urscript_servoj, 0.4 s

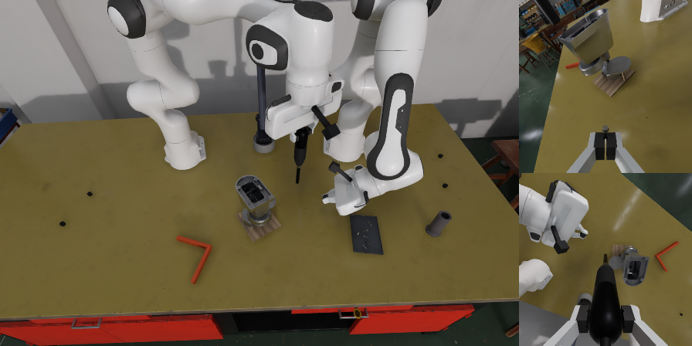R joints 9 5 44 100 -4 77 22, 427 93 427, 0 0 -100, 52 -85 0, 33. L joints 8 4 -3 152 81 62 3, 431 192 153, -1 -87 -50, -91 21 -35, 2. Camera 969 -6 884, -67 -2 -74, 2 100 -4
servoj([0.1612, 0.0870, 0.7611, 1.7427, -0.0612, 1.3386, 0.3875]) # right
rq_move(151) # right
servoj([0.1416, 0.0718, -0.0604, 2.6594, 1.4100, 1.0748, 0.0536]) # left
rq_move(249) # left

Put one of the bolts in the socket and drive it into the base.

servoj([0.1729, 0.0920, 0.7515, 1.7398, -0.0640, 1.3381, 0.5625]) # right
rq_move(183) # right
servoj([0.1452, 0.1306, -0.0226, 2.6469, 1.5997, 1.3285, 0.2890]) # left
rq_move(254) # left
